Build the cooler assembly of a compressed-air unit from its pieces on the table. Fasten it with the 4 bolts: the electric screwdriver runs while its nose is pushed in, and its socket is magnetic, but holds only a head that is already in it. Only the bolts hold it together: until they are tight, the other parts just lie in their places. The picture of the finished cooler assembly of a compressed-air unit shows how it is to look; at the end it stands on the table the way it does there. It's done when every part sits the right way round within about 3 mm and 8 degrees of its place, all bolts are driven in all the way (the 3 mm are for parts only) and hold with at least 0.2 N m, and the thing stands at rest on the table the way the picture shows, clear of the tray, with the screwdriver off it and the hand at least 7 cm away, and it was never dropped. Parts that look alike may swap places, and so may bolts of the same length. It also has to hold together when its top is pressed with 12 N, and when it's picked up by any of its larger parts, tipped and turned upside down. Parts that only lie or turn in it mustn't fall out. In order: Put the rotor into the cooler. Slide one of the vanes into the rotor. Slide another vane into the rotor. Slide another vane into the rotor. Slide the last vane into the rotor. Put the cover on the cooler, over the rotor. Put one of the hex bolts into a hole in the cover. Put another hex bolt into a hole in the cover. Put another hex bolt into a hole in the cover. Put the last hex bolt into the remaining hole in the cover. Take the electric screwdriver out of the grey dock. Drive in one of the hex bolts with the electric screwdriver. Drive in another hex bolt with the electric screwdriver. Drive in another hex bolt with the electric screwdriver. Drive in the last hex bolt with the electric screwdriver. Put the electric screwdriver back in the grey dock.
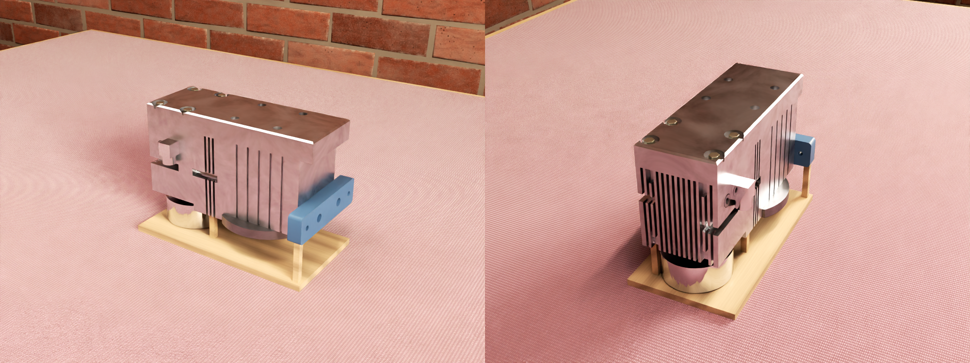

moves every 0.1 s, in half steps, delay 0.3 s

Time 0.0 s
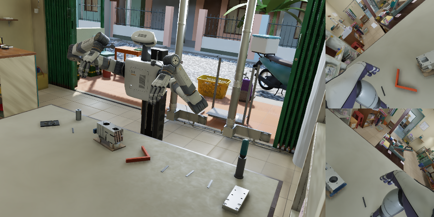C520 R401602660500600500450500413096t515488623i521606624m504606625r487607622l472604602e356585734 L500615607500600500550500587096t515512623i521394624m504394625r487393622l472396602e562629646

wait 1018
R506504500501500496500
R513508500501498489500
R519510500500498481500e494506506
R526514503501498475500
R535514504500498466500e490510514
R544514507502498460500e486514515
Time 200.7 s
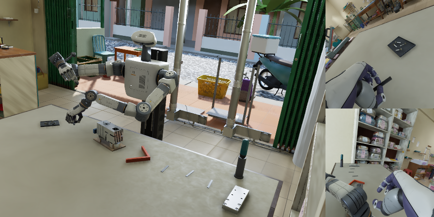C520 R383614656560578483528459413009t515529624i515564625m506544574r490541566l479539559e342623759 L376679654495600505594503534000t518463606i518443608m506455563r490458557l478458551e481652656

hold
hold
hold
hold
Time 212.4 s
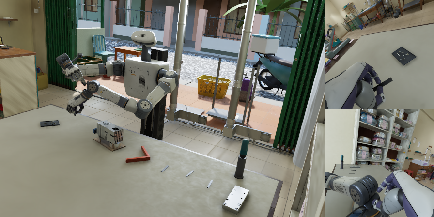C520 R393614652560578483528459413009t515529624i515564625m506544574r490541566l479539559e343622754 L378665653493599513594502534000t517463607i519443607m506455563r490458557l478458551e481646652

hold
hold
Li501504498
hold
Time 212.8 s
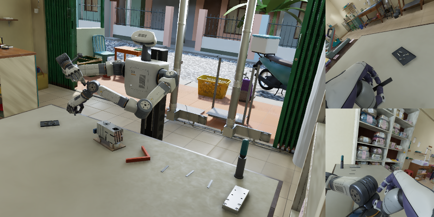C520 R393614652560578483528459413009t515529624i515564625m506544574r490541566l479539559e343622754 L378665653493599513594502534000t517463607i519443607m506455563r490458557l478458551e481646652

hold
hold
hold
Lt501495498
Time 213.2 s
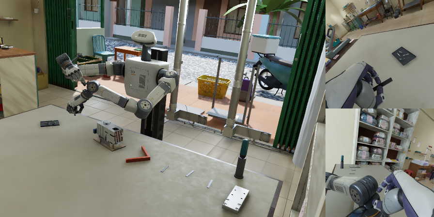C520 R393614652560578483528459413009t515529624i515564625m506544574r490541566l479539559e343622754 L378665653493599513594502534000t517463607i519443607m506455563r490458557l478458551e481646652

hold
L506496498502500501500
L515488495507500502500
L529474487514500504500
L542460481519500507500e539500478
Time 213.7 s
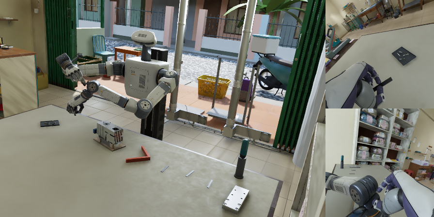C520 R393614652560578483528459413009t515529624i515564625m506544574r490541566l479539559e343622754 L378665653493599513594502534000t517463607i519443607m506455563r490458557l478458551e481646652

L556454472526500511500
L569450466533500511500
L577456464535500510500
L579462463535500512500
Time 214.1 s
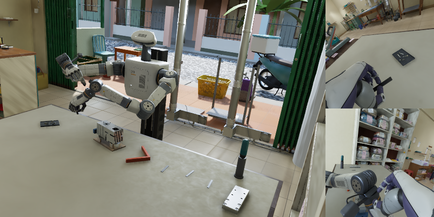C520 R392614652560578483528459413009t515529624i515564625m506544574r490541566l479539559e343623754 L384658651489597523594502534000t517463607i519443607m506455563r490458557l478458551e489647648

L577474466537500512500
L577482466537500512500
R508500498 L575486466535502512500
R519500494 L577488466537502512500
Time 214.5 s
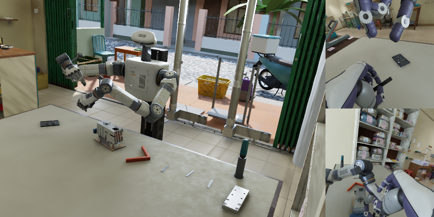C520 R393614652560578482528459413009t515529624i515564625m506544574r490541566l479539559e343623754 L398650645482588543594502535000t517463607i519443607m506455563r490458557l478458551e499650646

R538500488 L576490468537500512500
R555500481e506488477 L577490466537500512500
R571498474 L577488466535500512500
R582498468 L577486466535500512500
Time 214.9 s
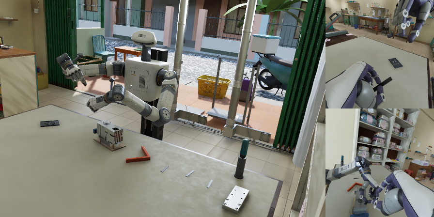C520 R395614652560578483528459413009t515529624i515564625m506544574r490541566l479539559e343623752 L415646638474570567594501535000t517463607i519443607m506455563r490458557l478458551e514657647

R588498467 L572488469533502511500t500495497
R590498466 L563488472530502510500
R588498467e523478447 L549492481523502508500
R586498467 L532496488516500504500e518506503
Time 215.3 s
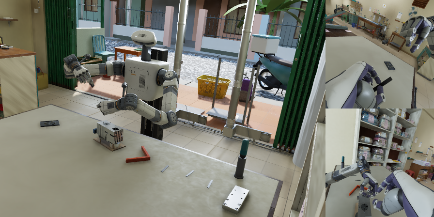C520 R410614646560578483528459413009t515529624i515564625m506544574r490541566l479539559e346620743 L431642632469549581593501536000t517463607i519443607m506455563r490458557l478458551e523661649

R574506469 L517500495509500501500
R562518470500502500500e523494459 L506500498
R537524472
R521532479
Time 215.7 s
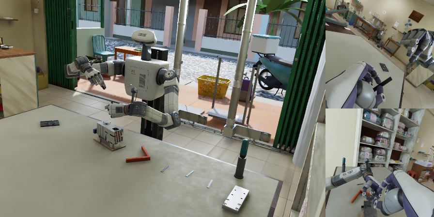C520 R428614639560578483528459413009t515529624i515564625m506544574r490541566l479539559e352617732 L440640629467535588594500535000t517463607i519443607m506455563r490458557l478458551e526662650

R505532484 Li500503499
R498522488
R498512494
Li501504498
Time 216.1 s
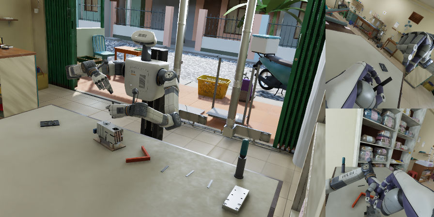C520 R436619634560578482528459413009t515529624i515564625m506544574r490541566l479539559e354618727 L440640629467534588594499535000t517463607i519443607m506455563r490458557l478458551e526662650

hold
Lt501496498
hold
hold
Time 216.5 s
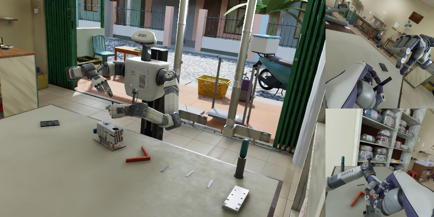C520 R435621633560578482528459413009t515529624i515564625m506544574r490541566l479539559e355619727 L440640629467534588594499535000t517462606i519443608m506455563r490458557l478458551e526662650

hold
hold
hold
hold
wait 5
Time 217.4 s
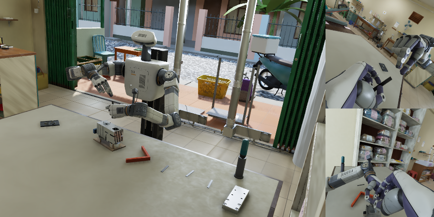C520 R435621633560578482528459413009t515529624i515564625m506544574r490541566l479539559e355619727 L440640629467534588594499535000t517462606i519443608m506455563r490458557l478458551e526662650

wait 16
Li501504497
hold
hold
hold
Li500504498
hold
hold
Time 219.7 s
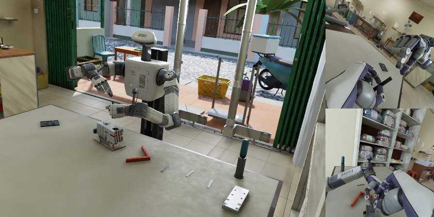C520 R435621633560578482528459413009t515529624i515564625m506544574r490541566l479539559e355619727 L440640629467534588594499535000t518462606i519443607m506455563r490458557l478458551e526662650

hold
hold
hold
hold
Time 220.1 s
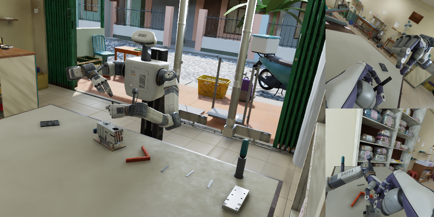C520 R435621633560578482528459413009t515529624i515564625m506544574r490541566l479539559e355619727 L440640629467534588594499535000t517462606i518443608m506455563r490458557l478458551e526662650

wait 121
Lt500496498
hold
hold
hold
hold
hold
hold
hold
hold
hold
hold
hold
hold
hold
hold
hold
hold
hold
hold
hold
hold
hold
hold
hold
hold
hold
hold
hold
hold
hold
hold
hold
hold
hold
hold
hold
hold
hold
hold
hold
hold
hold
hold
hold
hold
hold
hold
hold
hold
hold
hold
hold
hold
hold
hold
hold
hold
hold
hold
hold
hold
hold
hold
hold
hold
hold
hold
hold
hold
hold
hold
hold
hold
hold
hold
hold
hold
hold
hold
hold
hold
hold
hold
hold
hold
hold
hold
hold
hold
hold
hold
hold
hold
hold
hold
hold
hold
hold
hold
hold
hold
hold
hold
hold
R499504498498500499500
R501510498496498495500
R503520495493496490500
R505532494490496486500t500502500i500499500
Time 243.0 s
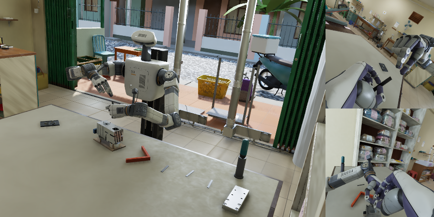C520 R435621633560578482528459413009t515529624i515564625m506544574r490541566l479539559e355620727 L440640629467534588594499535000t517462606i518443608m506455563r490458557l478458551e526662650

R506538492489496485500t500503499i500498499
R508538491492496488500t501507498i501494498m500500498r500500498l500500498
R507530489496496493500t501508498i501492498m500500497r500500497
R508526491m500500497l501500497
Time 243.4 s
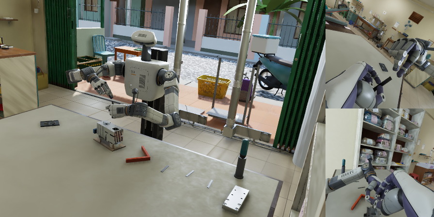C520 R436625632565574480527453416009t515530624i515564625m506544574r490541566l479539559e355626728 L440640629467534588594499535000t517462606i518443608m506455563r490458557l478458551e526662650

R506520494m500500497r500500497
R503514495t500502500m500500497r499500497l501501498
Rt500502500i500499500m500500497l500500498
R499502498t500503500m500500497r500500497l500500498
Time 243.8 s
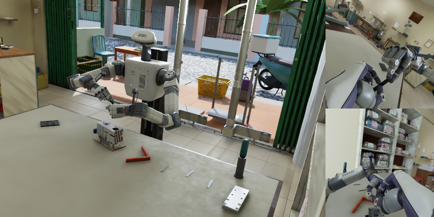C520 R438631630569569479526449418000t516538622i517556623m506544571r491541564l479539557e357634728 L440640629467534588594499535000t517462606i518443608m506455563r490458557l478458551e526662650

Ri500498500m500500497l500500498
Rt500503499m500500497r500501497l500501498
Rt500503499i501497499m500500497r500501497l500501498
Rt500504499i501496499m500500497l500501498
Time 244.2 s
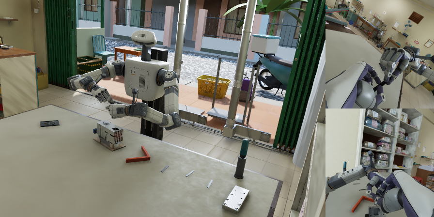C520 R438633629569569479526449418000t516539623i517555623m506544568r490540560l479540555e358635727 L440640628467534588594499535000t517462606i518443608m506455563r490458557l478458551e526662650

Rm500501498r500501498
Ri500497499l500501499
Rr499501499
Ri500496499r499501499
